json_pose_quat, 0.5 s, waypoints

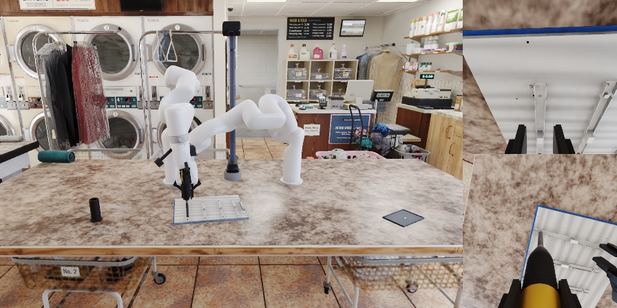R 528 -192 200, -3 11 -99, -92 -38 -1, 36. L 382 -209 61, 40 5 -91, -12 99 0, 26. Camera 1715 -6 627, -96 0 -27, 0 100 0
{"right": {"position": [0.528, -0.192, 0.200], "rotation": [0.036, -0.830, 0.556, 0.044], "gripper": 0.036}, "left": {"position": [0.382, -0.209, 0.061], "rotation": [0.208, -0.061, 0.976, 0.013], "gripper": 0.026}}

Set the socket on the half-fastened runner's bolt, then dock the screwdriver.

{"right": {"position": [0.528, -0.193, 0.202], "rotation": [0.038, -0.798, 0.600, 0.042], "gripper": 0.001}, "left": {"position": [0.382, -0.209, 0.062]}}
